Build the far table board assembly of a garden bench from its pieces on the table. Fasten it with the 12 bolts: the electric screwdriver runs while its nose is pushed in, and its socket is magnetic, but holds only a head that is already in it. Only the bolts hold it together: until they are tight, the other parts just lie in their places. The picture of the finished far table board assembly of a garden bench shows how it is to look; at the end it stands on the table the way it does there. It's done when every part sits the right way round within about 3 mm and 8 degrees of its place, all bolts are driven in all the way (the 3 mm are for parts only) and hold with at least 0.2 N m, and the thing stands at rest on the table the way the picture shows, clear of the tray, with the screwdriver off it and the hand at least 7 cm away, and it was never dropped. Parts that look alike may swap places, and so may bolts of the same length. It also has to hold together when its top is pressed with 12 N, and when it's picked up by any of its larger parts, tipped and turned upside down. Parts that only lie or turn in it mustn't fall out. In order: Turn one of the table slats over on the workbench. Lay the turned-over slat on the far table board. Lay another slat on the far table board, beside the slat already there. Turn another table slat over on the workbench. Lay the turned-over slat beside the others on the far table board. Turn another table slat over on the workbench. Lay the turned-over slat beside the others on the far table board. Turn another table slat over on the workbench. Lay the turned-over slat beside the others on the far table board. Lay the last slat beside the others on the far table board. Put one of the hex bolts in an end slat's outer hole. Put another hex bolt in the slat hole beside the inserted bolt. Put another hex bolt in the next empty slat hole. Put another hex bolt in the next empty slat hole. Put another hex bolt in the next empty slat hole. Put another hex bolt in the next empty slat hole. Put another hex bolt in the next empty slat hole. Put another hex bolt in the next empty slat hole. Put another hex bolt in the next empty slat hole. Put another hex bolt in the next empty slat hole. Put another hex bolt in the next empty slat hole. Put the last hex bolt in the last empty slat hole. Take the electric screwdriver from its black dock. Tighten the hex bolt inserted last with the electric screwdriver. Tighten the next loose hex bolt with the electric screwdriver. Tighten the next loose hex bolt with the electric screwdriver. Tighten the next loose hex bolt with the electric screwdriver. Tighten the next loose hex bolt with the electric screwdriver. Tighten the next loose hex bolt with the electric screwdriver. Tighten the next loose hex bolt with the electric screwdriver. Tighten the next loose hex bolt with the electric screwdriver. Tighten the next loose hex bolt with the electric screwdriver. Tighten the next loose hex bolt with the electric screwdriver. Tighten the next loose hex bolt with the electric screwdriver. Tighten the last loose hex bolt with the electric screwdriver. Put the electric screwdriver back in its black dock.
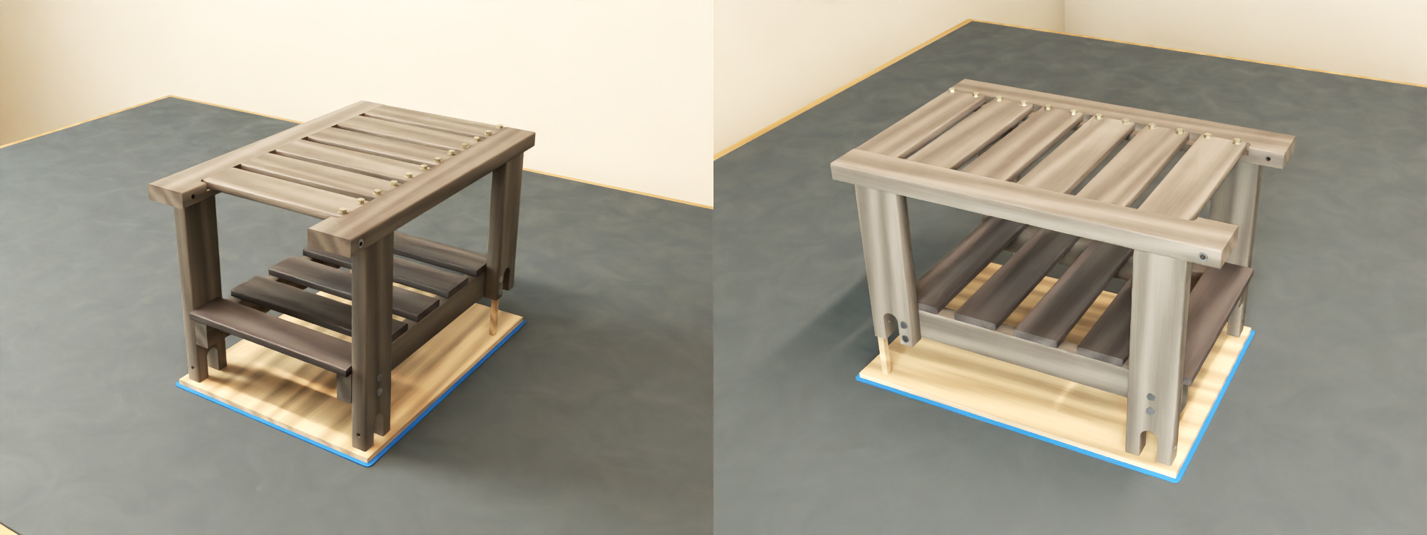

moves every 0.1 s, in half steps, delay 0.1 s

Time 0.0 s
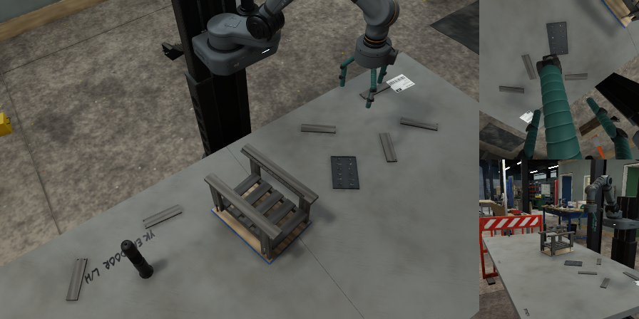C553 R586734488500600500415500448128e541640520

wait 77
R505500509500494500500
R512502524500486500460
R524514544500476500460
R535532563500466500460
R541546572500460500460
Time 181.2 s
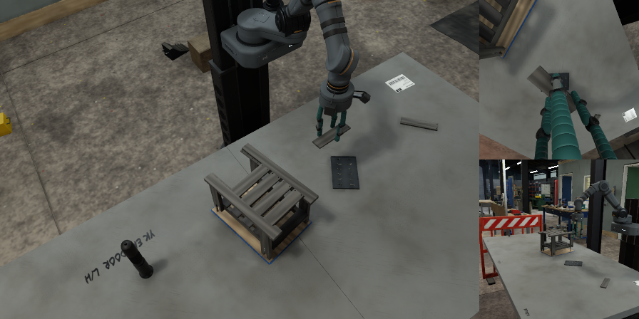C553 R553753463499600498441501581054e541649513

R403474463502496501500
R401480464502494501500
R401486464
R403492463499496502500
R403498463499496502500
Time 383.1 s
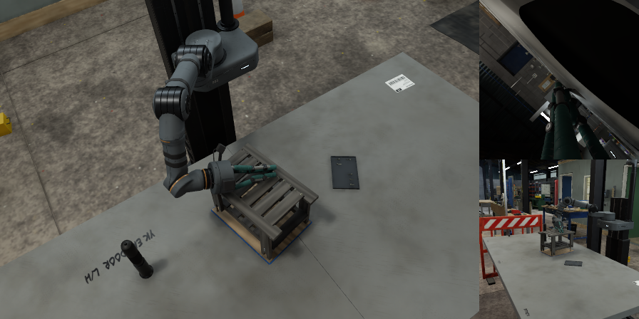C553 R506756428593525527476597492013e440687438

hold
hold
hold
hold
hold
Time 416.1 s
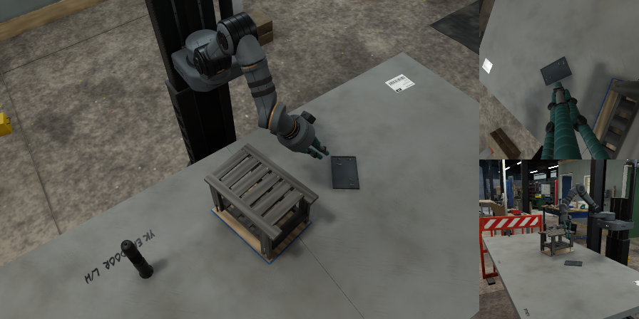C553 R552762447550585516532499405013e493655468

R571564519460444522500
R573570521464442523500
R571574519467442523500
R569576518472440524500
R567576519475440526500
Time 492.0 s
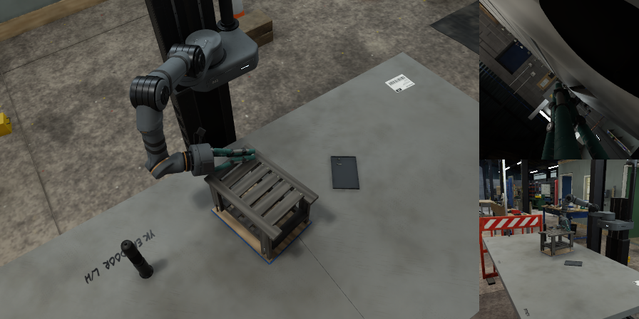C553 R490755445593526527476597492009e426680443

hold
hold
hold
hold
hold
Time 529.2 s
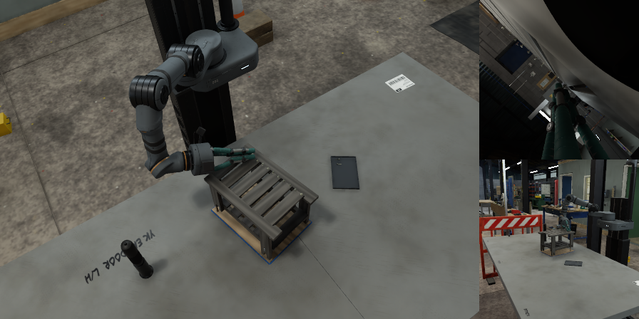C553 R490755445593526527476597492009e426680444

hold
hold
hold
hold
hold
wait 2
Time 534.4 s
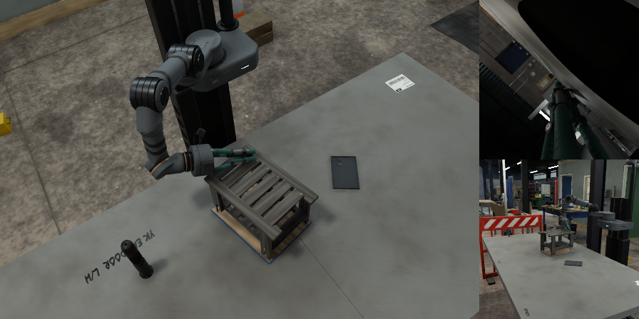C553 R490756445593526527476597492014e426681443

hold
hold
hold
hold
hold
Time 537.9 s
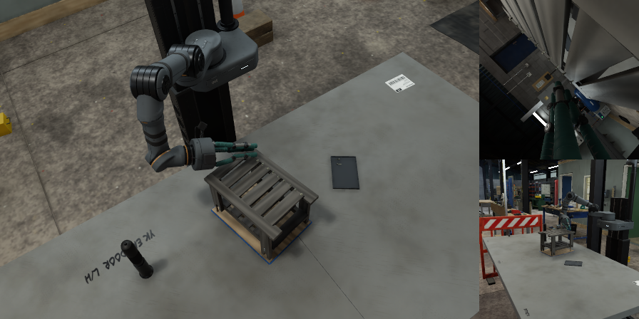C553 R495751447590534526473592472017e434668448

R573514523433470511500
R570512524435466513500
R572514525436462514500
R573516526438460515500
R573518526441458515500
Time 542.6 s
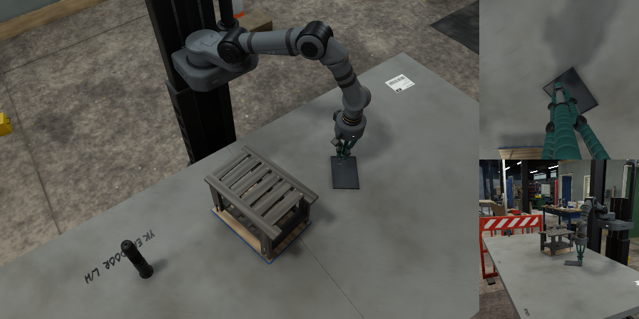C553 R574802472495600500600505503013e543684490

R481520475499500512500
R488520486499500507500
R494518495
R498514499
R500510500
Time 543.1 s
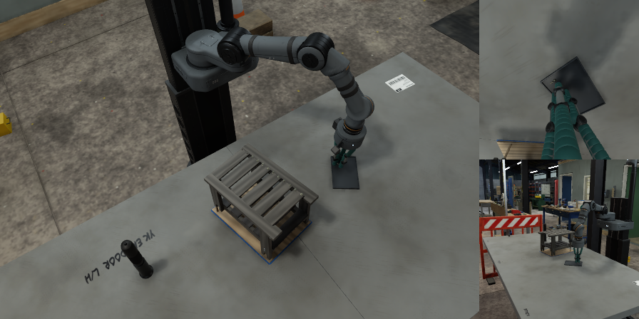C553 R571807468489599500599511503013e544690488

R503506500
R502502501500500500494
hold
R500502500
hold
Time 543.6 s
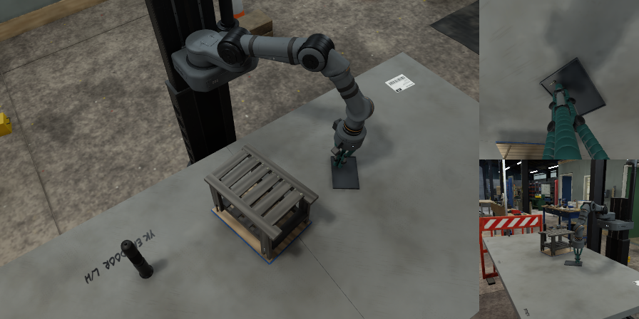C553 R572807468489599500599511503006e544691488

hold
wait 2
R503500500
R506500499
R510500500
R513500503
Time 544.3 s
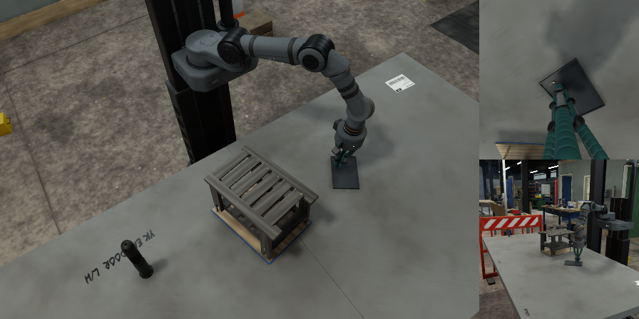C553 R573807468489599500599511503005e545692488

R513500503
R512500501
R508500499
R503500500500500500507
hold
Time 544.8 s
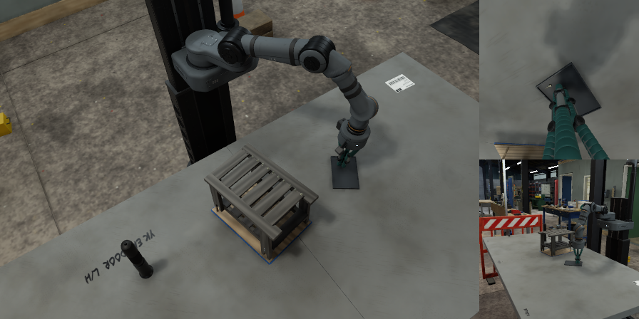C553 R575807469489599500599511503006e546694489

hold
hold
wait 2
R502498501
R507488508501500496500
R514474518500500490500
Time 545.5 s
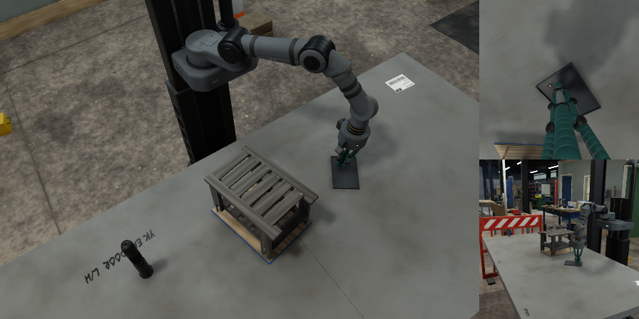C553 R575807469489599500599511503013e545692489

R519468525500500487500
R524472528501500486500
R518482522500500490500
R508492509501500496500
hold
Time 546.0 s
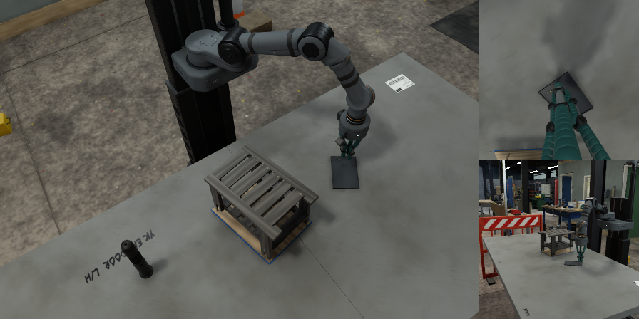C553 R580800475500600500600500503013e544683493

hold
hold
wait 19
R498502499500500500504
R487506490
R476512479
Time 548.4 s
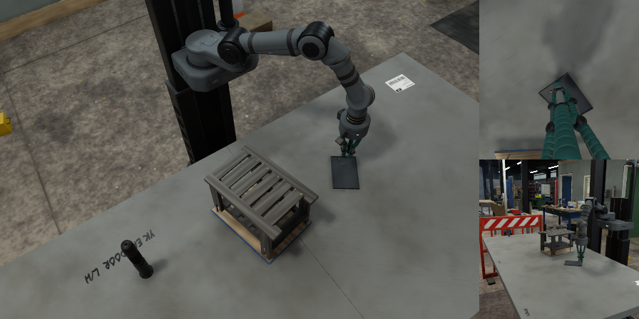C553 R580801474500600500600500503015e544684492

R470516470500498500500
R474520472
R482520484
R492518494
R498512499
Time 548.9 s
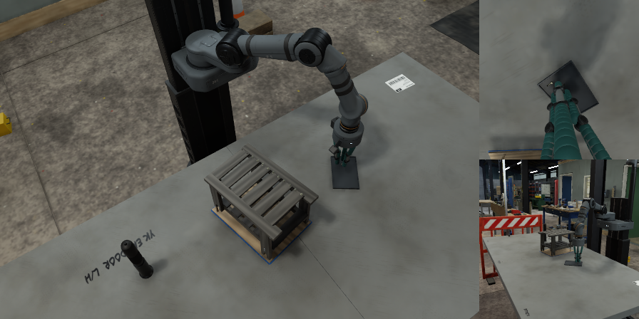C553 R574805469500600500600500504017e542686487

R500510500
R497508500
R496506499
R496502499
hold
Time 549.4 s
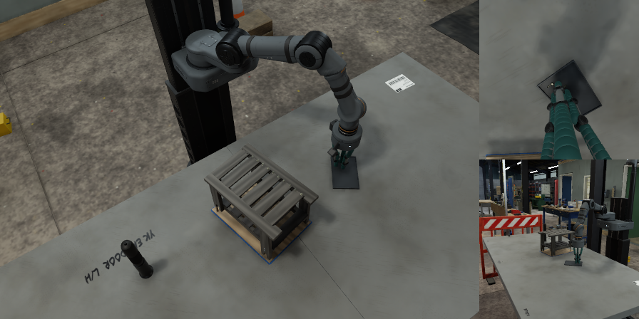C553 R573807468500600500600500504017e542687486

hold
hold
R500502500500500500491
hold
R500496500
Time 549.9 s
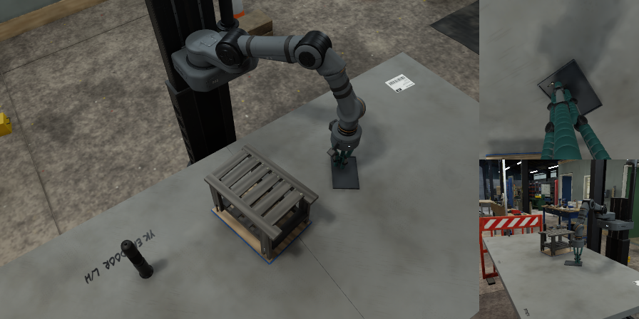C553 R573808468500600500600500504010e542687486

R500500500
hold
hold
hold
hold
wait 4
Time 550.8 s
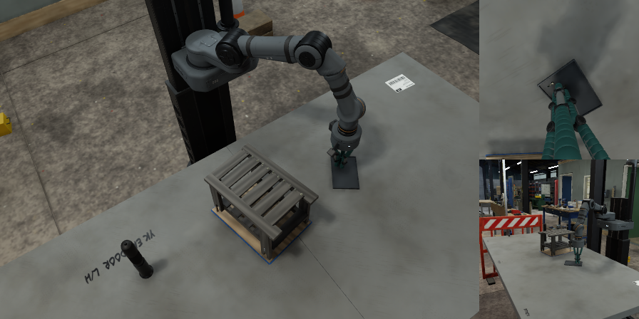C553 R573808468500600500600500504009e542687486

hold
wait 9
R500498500500502500500
R491482498501508496500
R480462497503518492500
R463440492507534485500
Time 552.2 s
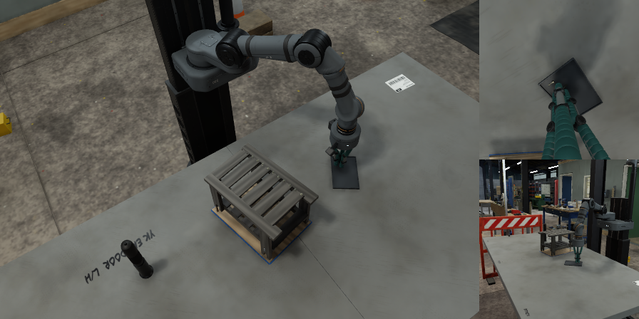C553 R571804468503600501600497498009e539682485

R447426490512550479500
R435420485518562476500
R429420483521566476500
R429422483526566477500
R430424486531564476500
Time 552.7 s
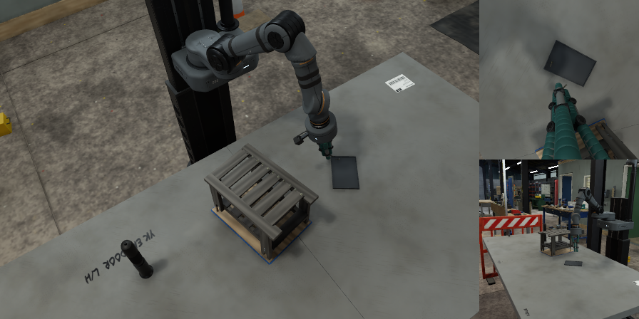C553 R555783464526596507581482445009e514660477

R431426485534564476500e386450470
R431430485537562478500
R433436486542560479500
R430442486544558479500
R428448485546558480500
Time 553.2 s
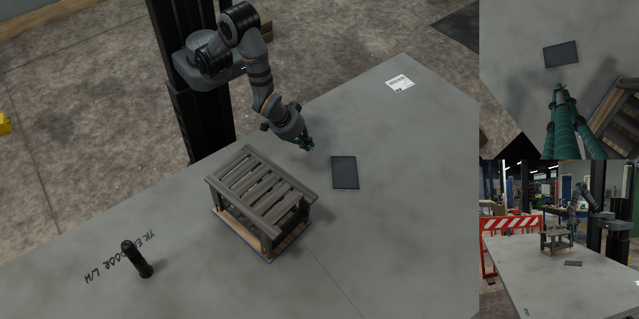C553 R536765460552584515534496406009e484649471

R428454485549556482500
R430460486553552483500
R431466485556548483500
R429474483559546482500
R428478482561544484500
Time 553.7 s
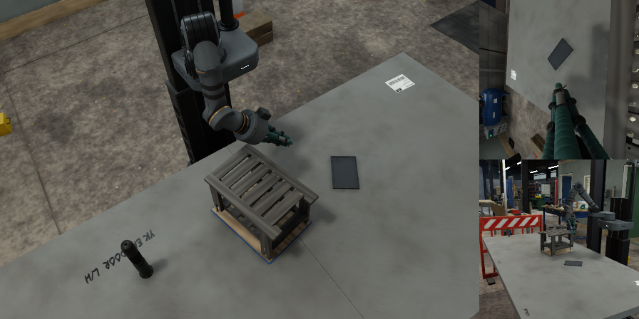C553 R517755456572566521490540409009e460651462

R428482482562540485500
R429484483564538486500
R429486483567534486500
R428488485568530487500
R428488485567526489500
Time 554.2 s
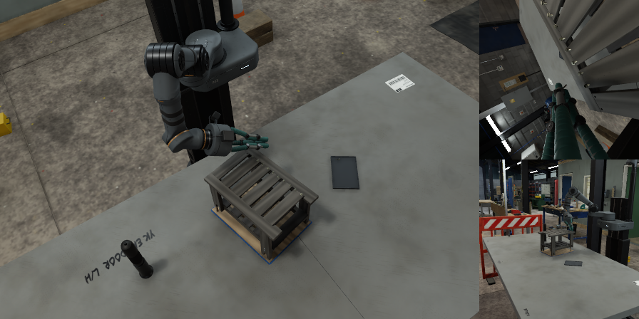C553 R497750452587541526473585455009e435664450

R434490484564522489500
R453504489546516493500
R474518495526508495500
R491520498511502499500
R498514499
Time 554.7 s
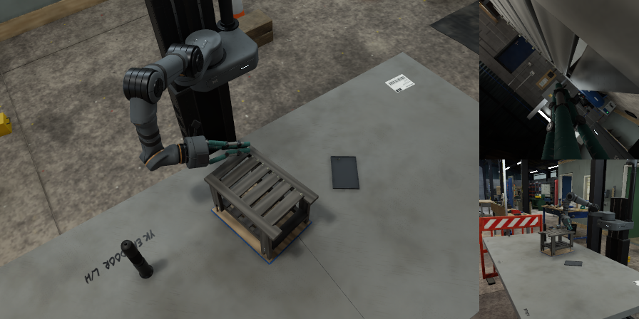C553 R486752449593525528476597493009e422677446

R500508500
R500506500
hold
hold
hold
hold
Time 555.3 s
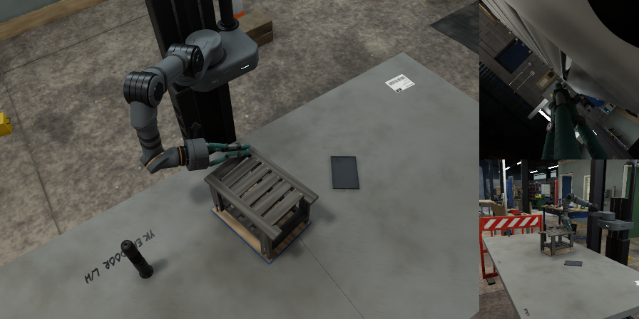C553 R486753449593526528475597492009e422678445

hold
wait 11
R498504499
R497506500
R497506500
R500506500
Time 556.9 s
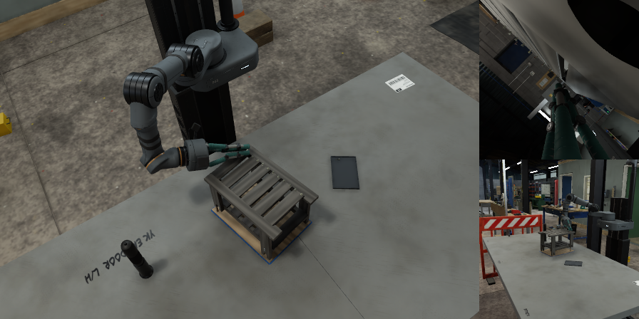C553 R486754449593526528475597492009e422678445

R500506500
R500506500
R500506500
R500506500
hold
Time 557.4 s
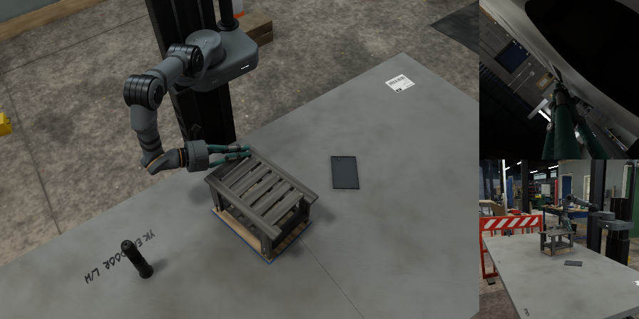C553 R486756449593526528475597492009e422680444

hold
hold
hold
hold
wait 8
R500500500500502500505
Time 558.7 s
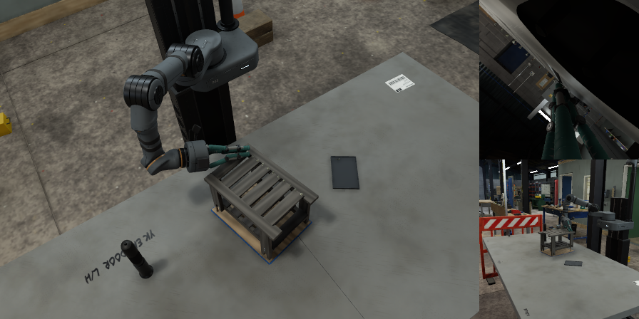C553 R486756449593526528475597492009e422680444

hold
R500500500500500500500
R500500500
hold
hold
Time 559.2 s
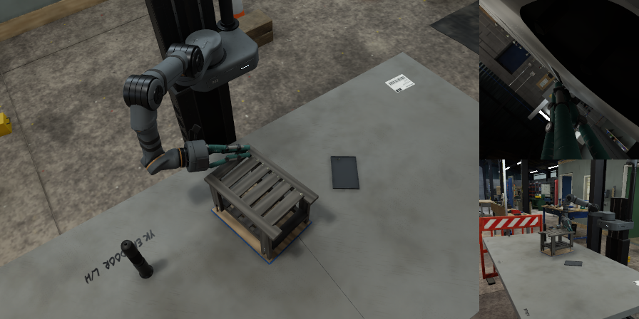C553 R486756449593526527475597493014e421680444

hold
hold
hold
hold
hold
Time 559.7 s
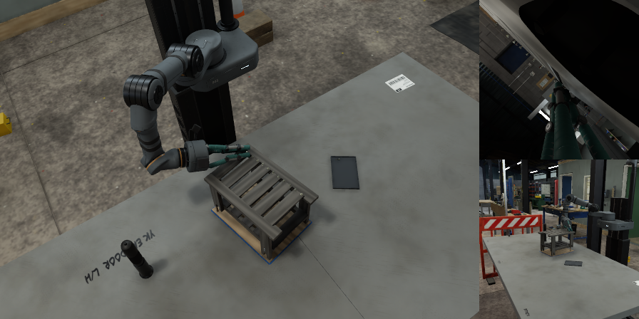C553 R486756449593526527475597493014e421680444

hold
hold
hold
hold
hold
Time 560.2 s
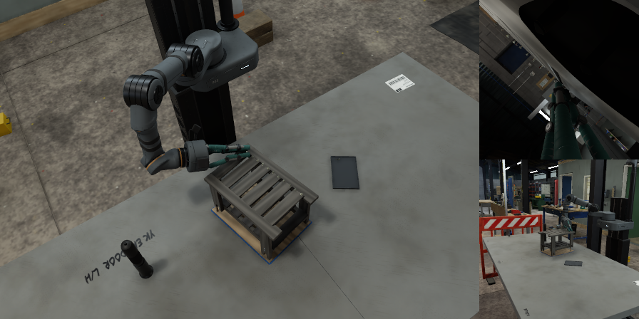C553 R486756449593526527475597493014e421680444

hold
hold
hold
hold
hold
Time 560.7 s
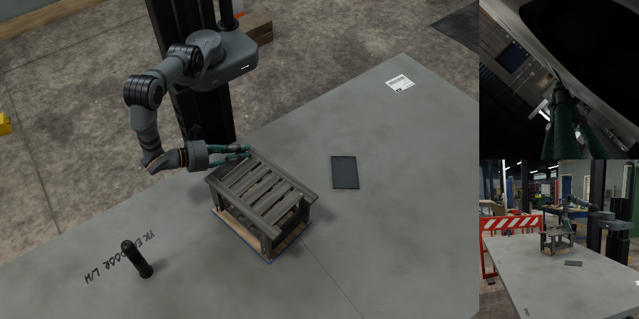C553 R486756449593526527475597493014e421680444

hold
hold
hold
hold
hold
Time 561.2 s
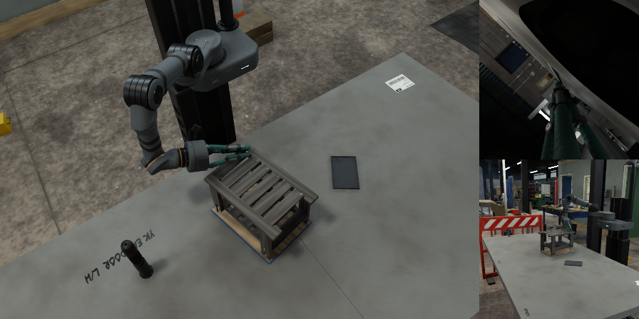C553 R486756449593526527475597493014e421680444

hold
hold
hold
hold
hold
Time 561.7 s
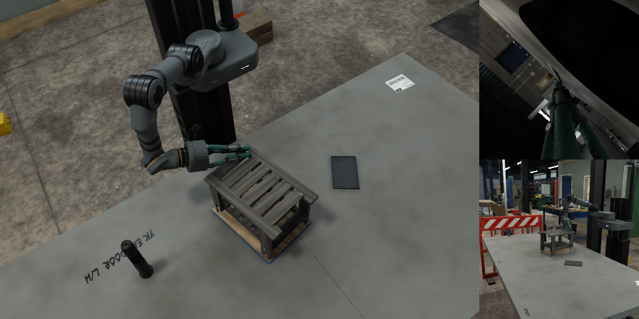C553 R486756449593526527475597493014e421680444

hold
hold
hold
hold
hold
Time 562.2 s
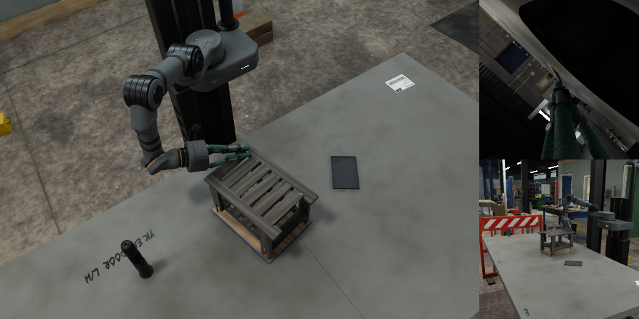C553 R486756449593526527475597493014e421680444

hold
hold
hold
hold
hold
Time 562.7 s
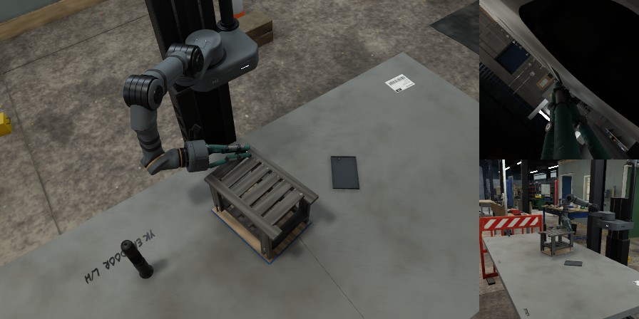C553 R486756449593526527475597493014e421680444

hold
hold
hold
hold
hold
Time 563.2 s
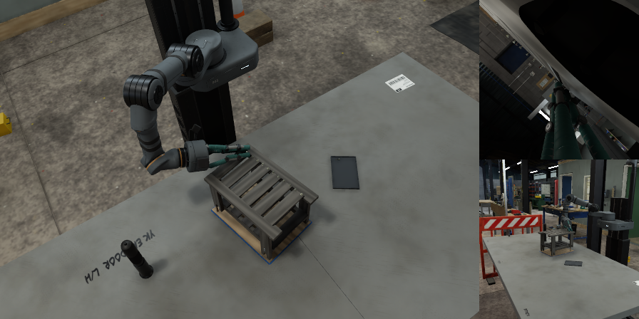C553 R486756449593526527475597493014e421680444

R500498500
R498494499
R497484500
R498468499
R518466503498500509503
R556484513496502525503
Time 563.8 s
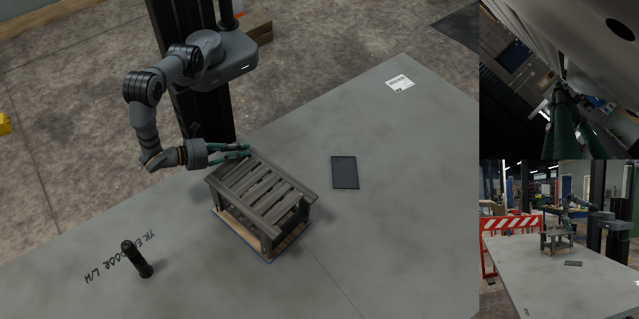C553 R485751449593527527474596492014e423673447

R590500521496502538503
R603506524496502545496
R600508524495504546500
R597512525495506546500
R596520523494506544500
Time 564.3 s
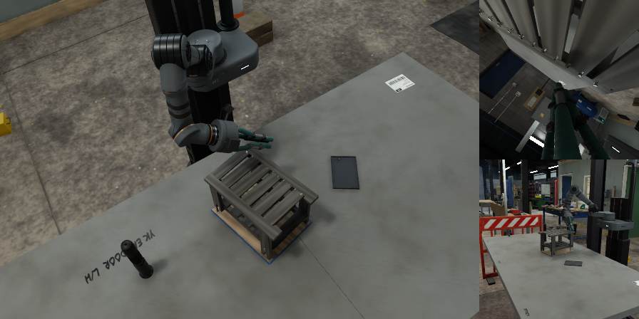C553 R509752455577559523441580490013e455651461

R597532522493506542500
R593544521493506542500
R588552520493506542500
R582558518491506538500
R576566516490508535500
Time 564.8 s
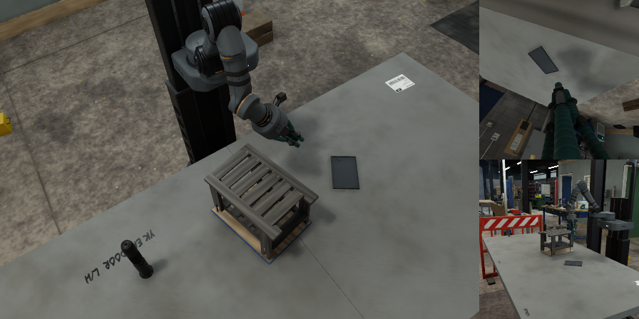C553 R534762461549586515415551490013e488647475

R572572515492508534500
R569574515493506532500
R567574514491506531500
R567576514490506530500
R566578513490506530500
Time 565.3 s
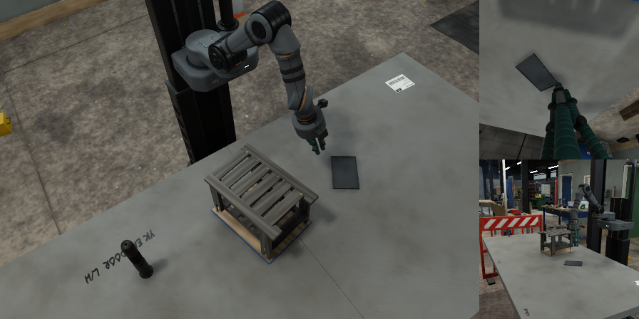C553 R553782465522597508403523493013e520660481

R561578512490506530500
R549570508490506525500
R532556504492504517500
R514538501495502509500
R501518498
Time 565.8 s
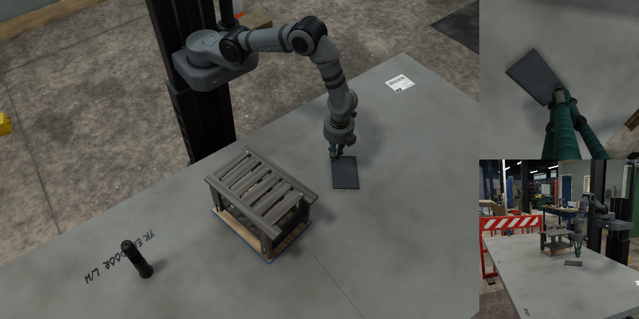C553 R567799469501600501400501497013e539678487

R500506497497500500500
hold
hold
hold
hold
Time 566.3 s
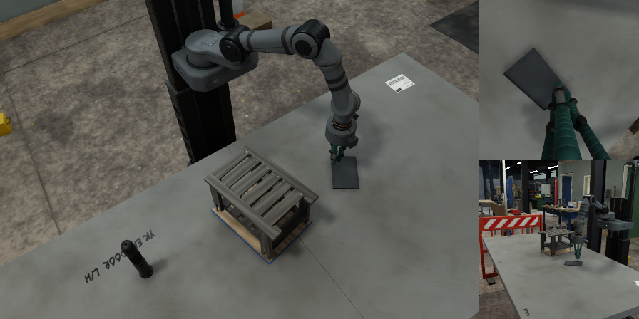C553 R567800468500600500400500497013e539678488

hold
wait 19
R505502506504500501500
R517508521512500501500
R525514527516498499500
R525520527514498498500
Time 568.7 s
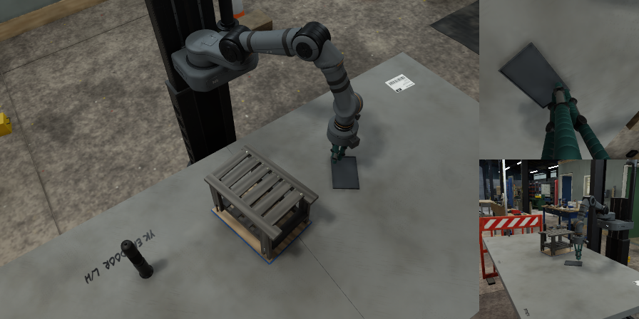C553 R570802472500600507400500496013e541682487

R518520519511498499500
R508516509
R502514501
R498512499
R498510499
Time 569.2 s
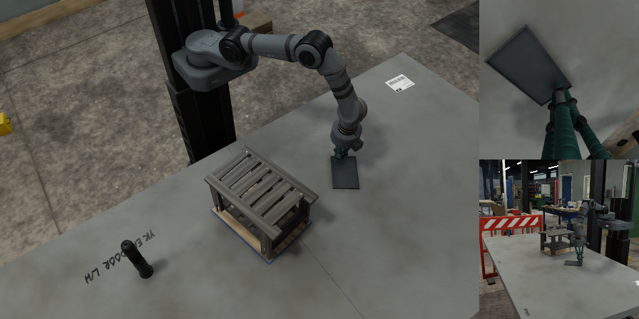C553 R573806474500599512400500495013e542687486

hold
hold
hold
R500502500500500500494
hold
hold
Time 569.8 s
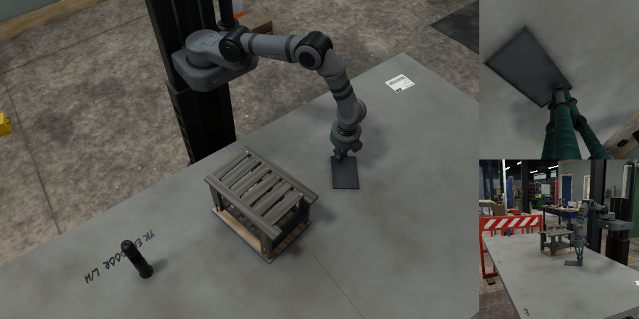C553 R572807474500599512400501495008e542687486

hold
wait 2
R501500498
R501498496
R501498493
R499498489
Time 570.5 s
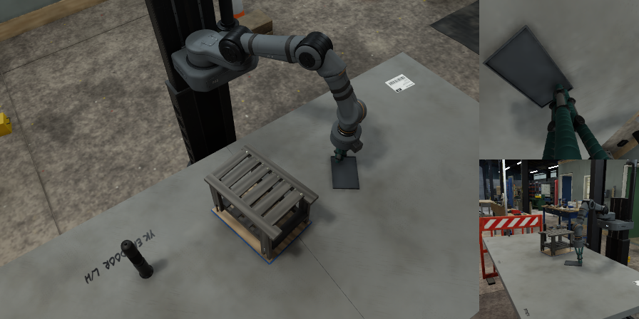C553 R573807474500599512400501495005e542688486

R498500486
R498500486
R499502492
R501500496
R501500498500500500507
